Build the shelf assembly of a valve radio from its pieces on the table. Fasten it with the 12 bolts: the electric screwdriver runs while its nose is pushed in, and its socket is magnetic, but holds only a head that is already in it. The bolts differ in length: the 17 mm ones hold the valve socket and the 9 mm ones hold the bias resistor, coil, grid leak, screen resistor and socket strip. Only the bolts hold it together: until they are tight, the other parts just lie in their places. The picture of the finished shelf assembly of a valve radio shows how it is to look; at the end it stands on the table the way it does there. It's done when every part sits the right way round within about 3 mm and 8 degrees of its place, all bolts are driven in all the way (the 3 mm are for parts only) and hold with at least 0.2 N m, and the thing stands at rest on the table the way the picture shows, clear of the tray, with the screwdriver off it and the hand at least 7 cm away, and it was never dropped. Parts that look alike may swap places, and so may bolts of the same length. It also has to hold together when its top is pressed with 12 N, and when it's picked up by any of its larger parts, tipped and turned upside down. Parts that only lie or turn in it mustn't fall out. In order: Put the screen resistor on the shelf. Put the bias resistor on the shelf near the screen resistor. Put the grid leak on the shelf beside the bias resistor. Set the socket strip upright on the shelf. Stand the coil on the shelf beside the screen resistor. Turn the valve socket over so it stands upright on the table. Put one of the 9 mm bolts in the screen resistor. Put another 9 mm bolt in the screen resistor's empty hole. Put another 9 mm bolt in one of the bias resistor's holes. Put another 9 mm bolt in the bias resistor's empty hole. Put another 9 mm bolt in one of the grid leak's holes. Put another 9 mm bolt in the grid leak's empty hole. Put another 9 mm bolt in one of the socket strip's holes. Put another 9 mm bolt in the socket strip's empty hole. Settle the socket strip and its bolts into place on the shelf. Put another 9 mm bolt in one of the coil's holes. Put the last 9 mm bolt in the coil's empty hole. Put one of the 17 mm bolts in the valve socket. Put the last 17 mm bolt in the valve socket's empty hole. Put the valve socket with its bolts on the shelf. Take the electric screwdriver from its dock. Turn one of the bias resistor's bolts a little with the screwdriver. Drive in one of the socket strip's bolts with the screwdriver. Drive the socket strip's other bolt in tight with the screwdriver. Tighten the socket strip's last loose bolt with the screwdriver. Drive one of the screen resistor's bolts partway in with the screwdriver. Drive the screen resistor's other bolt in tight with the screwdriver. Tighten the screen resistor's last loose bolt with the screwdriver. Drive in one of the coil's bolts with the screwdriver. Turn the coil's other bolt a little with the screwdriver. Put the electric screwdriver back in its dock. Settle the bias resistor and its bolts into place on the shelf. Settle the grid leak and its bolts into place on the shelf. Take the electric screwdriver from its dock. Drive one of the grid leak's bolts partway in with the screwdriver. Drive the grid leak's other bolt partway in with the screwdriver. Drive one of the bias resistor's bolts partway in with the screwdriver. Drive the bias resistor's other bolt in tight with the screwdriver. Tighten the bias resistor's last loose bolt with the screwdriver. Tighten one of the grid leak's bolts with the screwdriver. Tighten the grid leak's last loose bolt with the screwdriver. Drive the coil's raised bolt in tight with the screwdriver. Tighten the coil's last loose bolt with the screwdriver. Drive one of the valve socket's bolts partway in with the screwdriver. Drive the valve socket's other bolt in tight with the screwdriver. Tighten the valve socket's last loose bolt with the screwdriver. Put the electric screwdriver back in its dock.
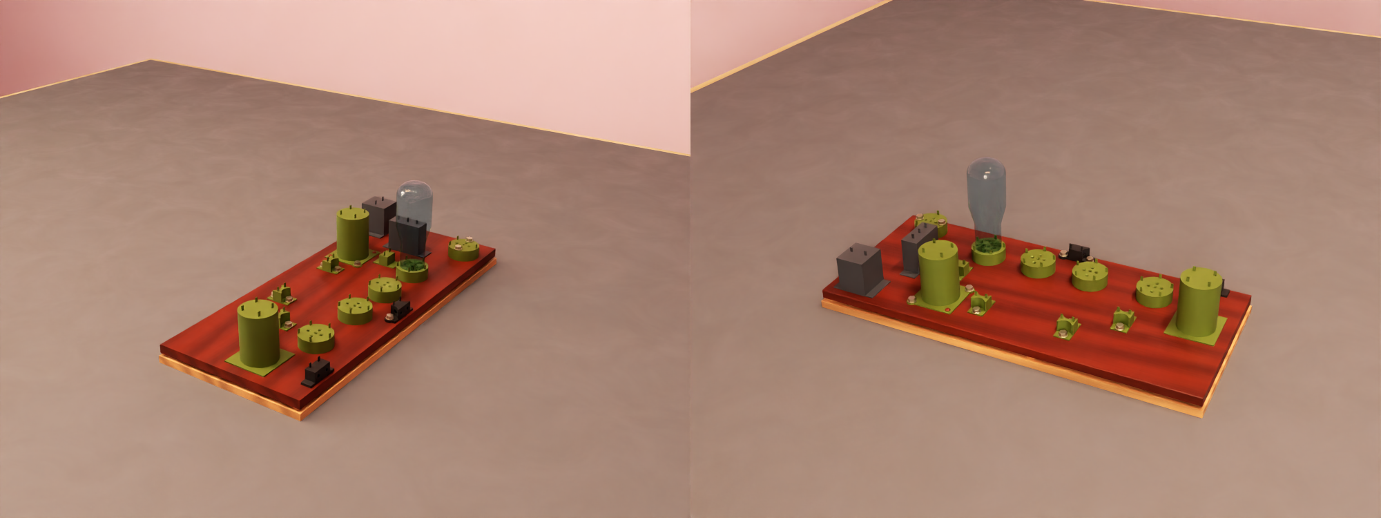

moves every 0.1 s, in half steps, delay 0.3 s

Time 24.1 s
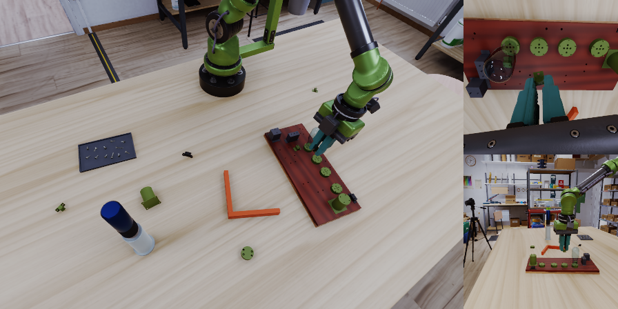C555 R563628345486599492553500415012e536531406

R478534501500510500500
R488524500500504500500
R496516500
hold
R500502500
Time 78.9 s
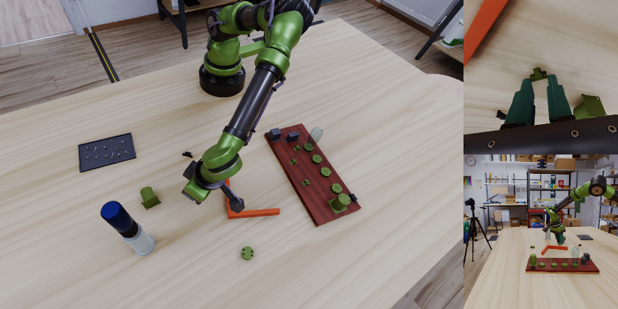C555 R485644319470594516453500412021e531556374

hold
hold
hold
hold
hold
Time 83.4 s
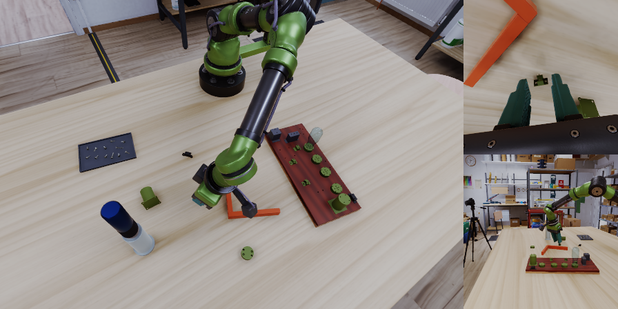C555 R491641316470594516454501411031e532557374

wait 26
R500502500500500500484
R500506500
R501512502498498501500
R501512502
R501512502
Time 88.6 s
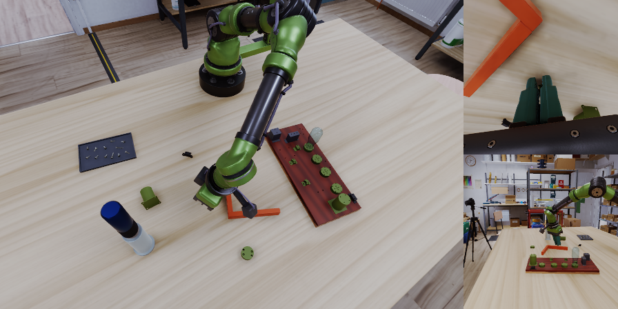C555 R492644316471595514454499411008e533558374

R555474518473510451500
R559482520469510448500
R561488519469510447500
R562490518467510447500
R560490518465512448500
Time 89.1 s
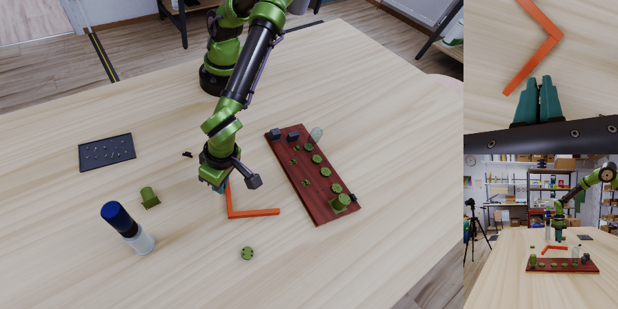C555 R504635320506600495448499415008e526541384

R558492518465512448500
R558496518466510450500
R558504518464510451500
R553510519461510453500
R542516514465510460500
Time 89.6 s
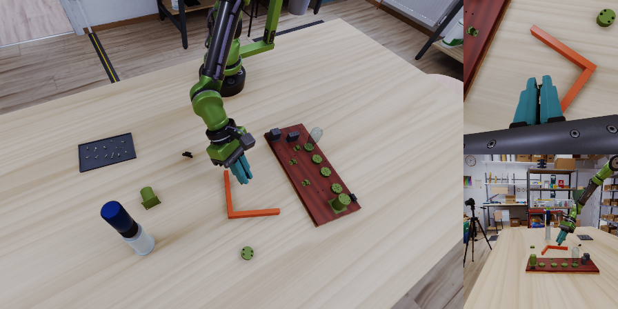C555 R520633325548579463439500421008e510528393

R531520511471508468500
R523524508479506478500
R515524506484504484500
R508518502491502491500
R504514503495502496500
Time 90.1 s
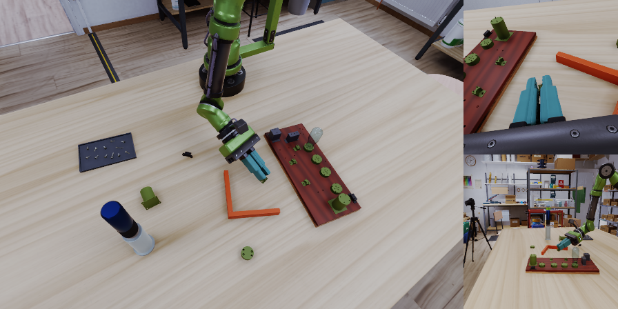C555 R532637329567542439433500426008e504536382

hold
hold
hold
hold
hold
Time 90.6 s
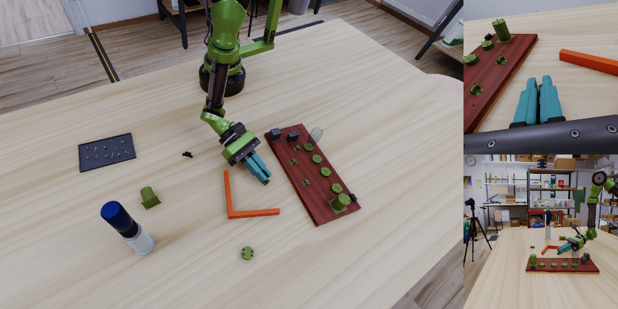C555 R534641330568534435431500428008e503544374

hold
R500502500
R500506500
R500506500
R500506500
R500506500
R500506500500500500514
R500506500500500500506
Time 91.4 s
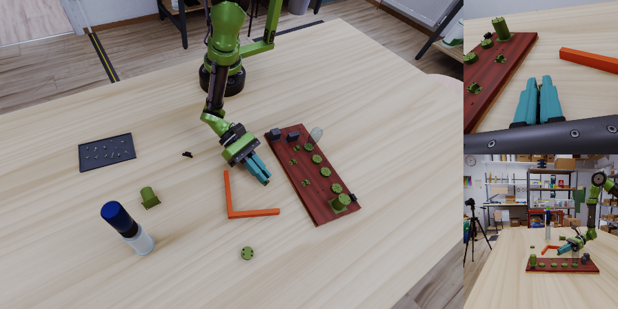C555 R534642330568534435431500428008e503545373

hold
hold
hold
hold
hold
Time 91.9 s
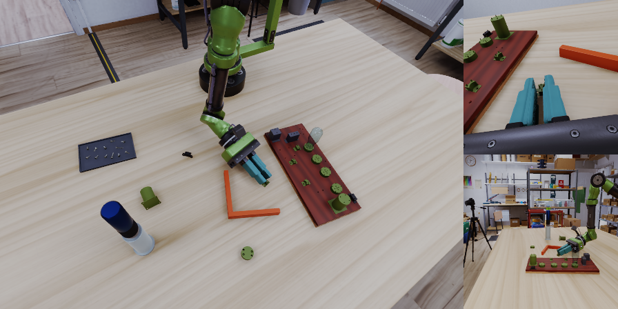C555 R534643330568534435431500428020e503546372

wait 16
R500492500
R500478500501498502500
R503472501506488506500
R506472503512474514500
R507480505517462523521
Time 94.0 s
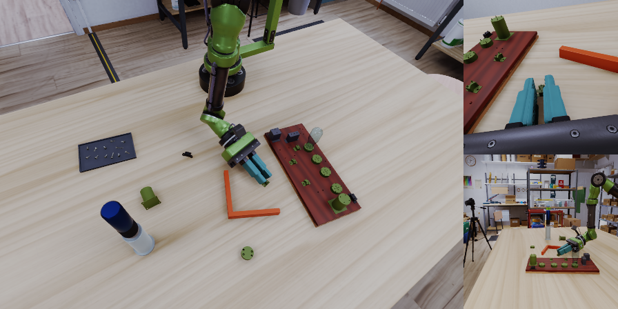C555 R534642330568534435431500427014e503546373

R507490505519452531500
R504498503517448536500e524482523
R501502502515448540500
R499504503511448542500
R497506504507448542500
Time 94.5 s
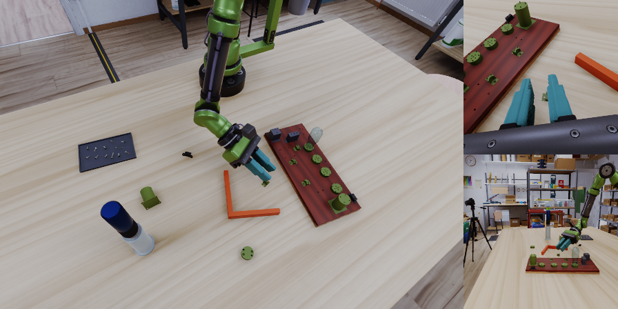C555 R535637331575555465458500409029e504536382

R496508505504448541500
R495506503500448541500
R496506500495448541500
R494506497492448539500
R493504495487448539500
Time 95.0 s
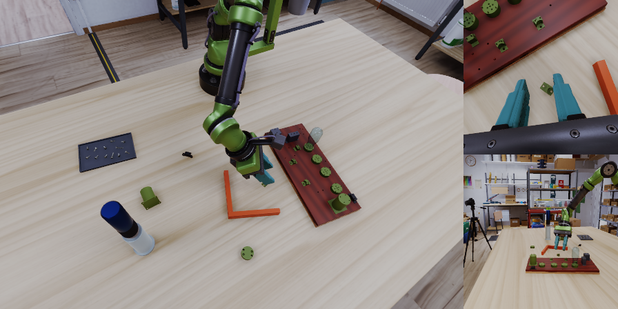C555 R535638331556583503506500400035e513536384

R492504493484448538500
R495504491481450533500
R497506490481456528500
R497508490482466521500
R499512494485474515500
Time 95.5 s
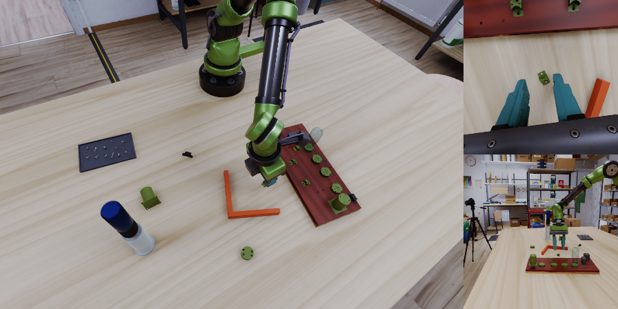C555 R533639330517598511553500415035e523537386

R500514496491482509500
R499514498497490506500
R500510500497496504500
R500506500
hold
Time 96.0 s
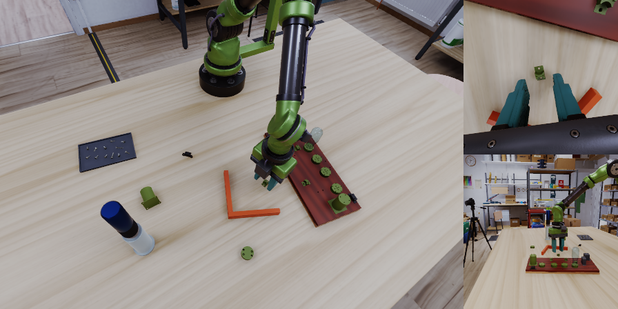C555 R532642328500600501573501432035e529537389

hold
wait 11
R500504500500502500484
R501512502501502497500
R501516502501502497500
R501514502
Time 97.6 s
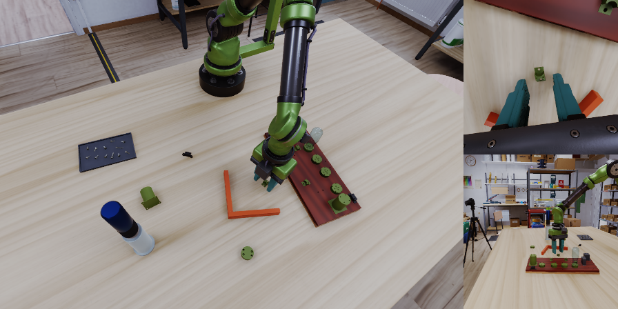C555 R532643328499600500574501432035e530538389

R500508500500500500475
R500504500
hold
hold
hold
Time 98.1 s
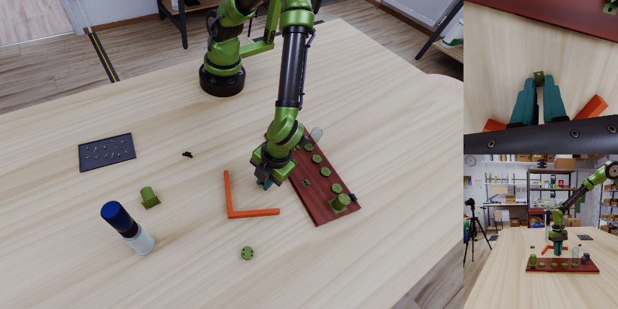C555 R533646328500600500573500431012e530539388

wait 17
R500498500
R502488499
R508472498500502500500
R519458497500506500500
R530452497500512500500
R547454495500518500500
R564462492500522500500
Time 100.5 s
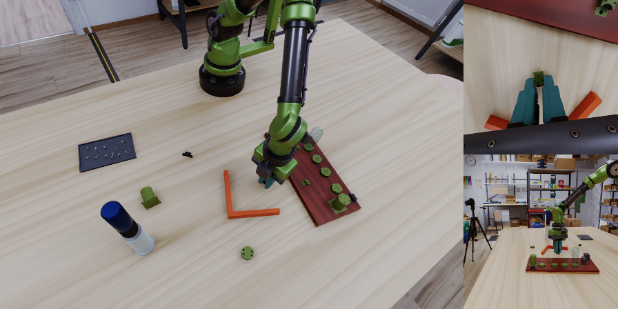C555 R534642328500600500572500431012e530538389

R575476491500524500500
R580490488500526500500
R582502487500528500500
R577508487500528500500
R565516490499524498500
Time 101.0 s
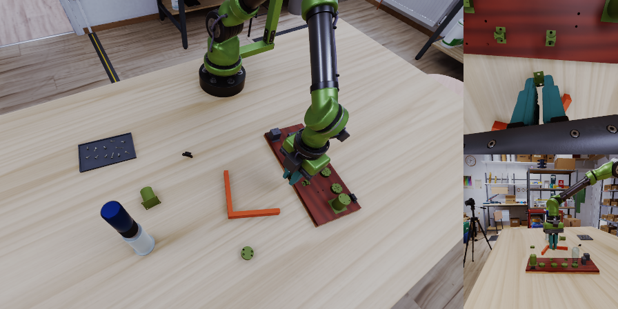C555 R550633326500600500558500418012e535538394

R551522493499518498500
R533526493500510500500
R519528497500504500500
R508522498499502498500
R502514499
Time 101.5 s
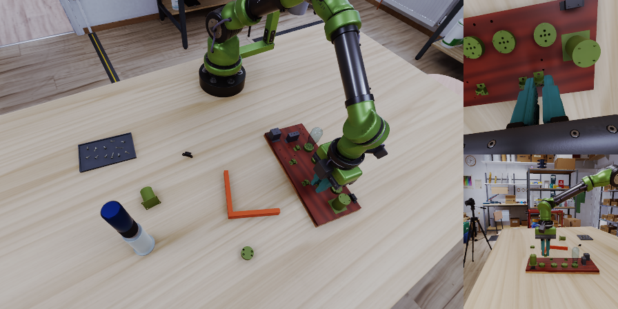C555 R567636323500600500539500408012e545547392

hold
hold
R500500500
hold
hold
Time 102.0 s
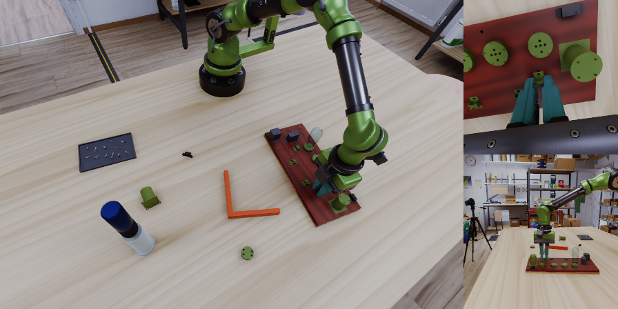C555 R568641323500600500537500407012e547551390

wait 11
R500502500
R501506502
R501506502499500503500
R503506501
hold
R500502500
hold
hold
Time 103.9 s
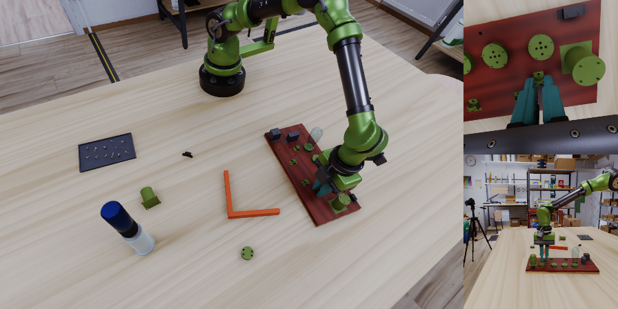C555 R569642323499600500537500407012e548551390

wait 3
R500502500
hold
R500504500500498500515
R500502500500498500504
R498502501500500500500
hold
hold
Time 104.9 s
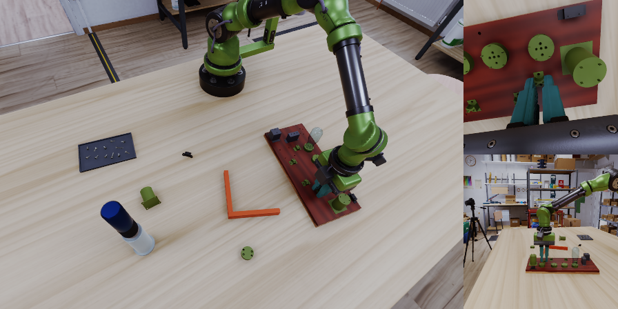C555 R569642323499600500538500408012e548551390

hold
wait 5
Re493496495
hold
hold
hold
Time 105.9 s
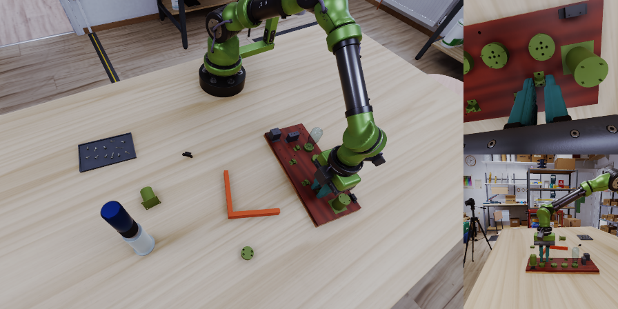C555 R569643323499600500538500407016e548551390

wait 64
R500494500
R498482501
R489464501500498500500
R473450505500492500500
R454444512500486500540
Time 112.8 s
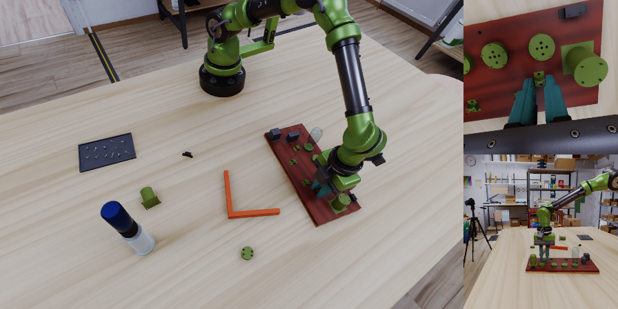C555 R569642323499600500538500407016e547551390

R439444517500482500540
R426448520500478500540
R419456523503476501540
R417466527503474501532
R414476526501474502500
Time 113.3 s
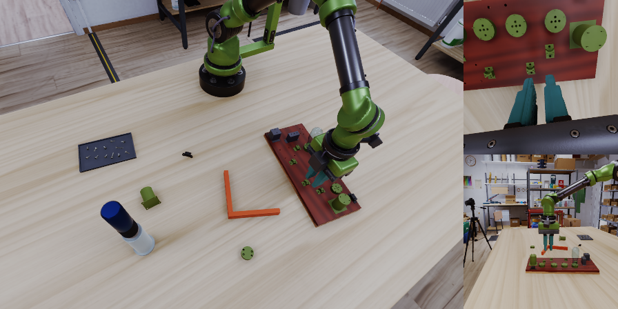C555 R560629325500600499546499411016e540540394

R411484526500472500500
R409490525500472500500
R410494527501472502500
R410498527501472502500
R411500526501474502500
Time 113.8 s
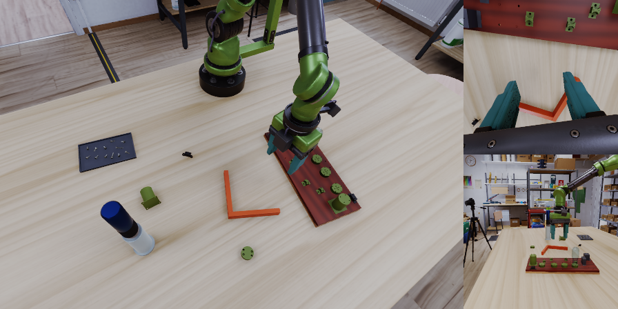C555 R537621332500600499567499425060e526528401

R412502527501474502500
R410504527500472500500
R410508527502472499500
R411512526503472501500
R411518526501472502500
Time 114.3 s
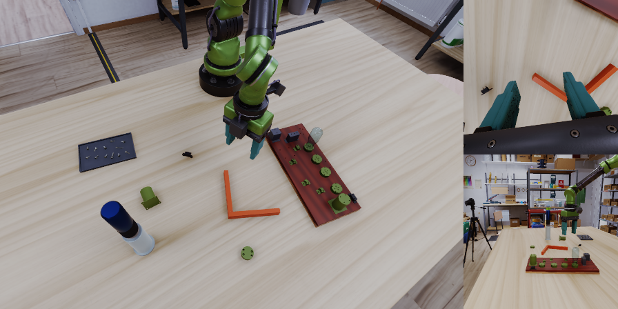C555 R512620340500600500584500445060e514522407

R418522524500476500500
R429524520500480500500
R444526515501484502500
R460528510501488502500
R474526507500492500500
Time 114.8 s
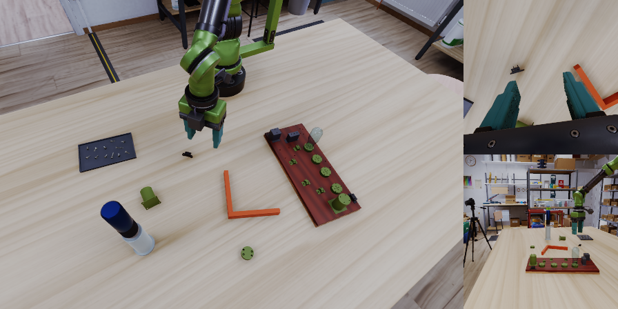C555 R489624347501600500595499468060e505521407

R487518505
R495512503
hold
hold
hold
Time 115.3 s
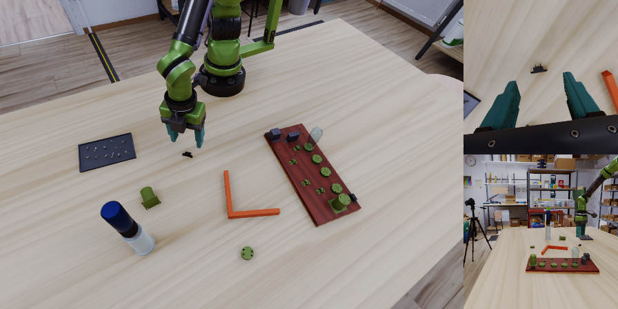C555 R479631350501600501597499478060e503522403

hold
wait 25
R500496500
R500484500
R500480504496500502500
R500496513490500503500
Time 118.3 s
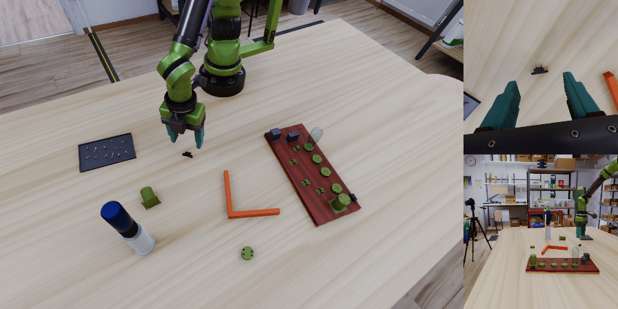C555 R479631350501600501597500478060e503522403

R499518519487502505480
R500542513489502504500
R499552507
R498548505
R499538503
